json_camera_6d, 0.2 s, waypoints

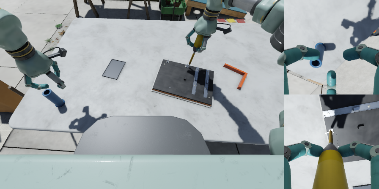R 277 -240 635, 0 53 85, -85 44 -28, 28, tips 0 -24 131, 18 10 132, -19 10 132. L -344 -43 493, 0 52 85, 88 40 -24, 44, tips 0 30 132, 26 -15 133, -26 -15 133. Base. Head 0 59. Camera 1340, 0 -52 -86
{"right": {"position": [0.277, -0.240, 0.635], "rotation": [0.523, 0.722, -0.452, -0.852, 0.443, -0.278], "gripper": 0.028, "thumb": [0.000, -0.024, 0.131], "index": [0.018, 0.010, 0.132], "middle": [-0.019, 0.010, 0.132]}, "left": {"position": [-0.344, -0.043, 0.493], "rotation": [0.469, -0.755, 0.459, 0.883, 0.400, -0.244], "gripper": 0.044, "thumb": [0.000, 0.030, 0.132], "index": [0.026, -0.015, 0.133], "middle": [-0.026, -0.015, 0.133]}, "base": [0.000, 0.000, 0.000], "head": [0.001, 1.021]}

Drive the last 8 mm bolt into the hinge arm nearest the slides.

{"right": {"position": [0.277, -0.236, 0.641], "rotation": [0.523, 0.723, -0.452, -0.852, 0.443, -0.278], "gripper": 0.013, "thumb": [-0.001, -0.003, 0.118], "index": [-0.003, -0.001, 0.116], "middle": [0.006, -0.008, 0.107]}, "left": {"position": [-0.344, -0.043, 0.493], "rotation": [0.469, -0.755, 0.459, 0.883, 0.400, -0.244], "gripper": 0.044, "thumb": [0.000, 0.030, 0.132], "index": [0.026, -0.015, 0.133], "middle": [-0.025, -0.015, 0.133]}, "base": [0.000, 0.000, 0.000], "head": [0.002, 1.021]}
